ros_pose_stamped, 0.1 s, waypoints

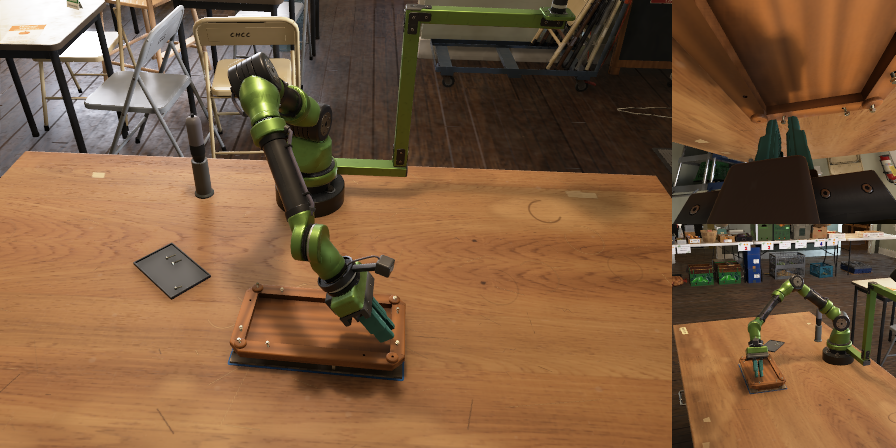R 486 175 72, 7 58 -81, -100 7 -4, 11. Camera 1166 121 830, -79 -4 -61, -6 100 1
pose: {position: {x: 0.4858, y: 0.1748, z: 0.0717}, orientation: {x: -0.654, y: 0.690, z: 0.196, w: 0.239}}
gripper: {position: 0.0112}

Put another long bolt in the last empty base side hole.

pose: {position: {x: 0.4681, y: 0.1337, z: 0.0817}, orientation: {x: -0.603, y: 0.754, z: 0.151, w: 0.212}}
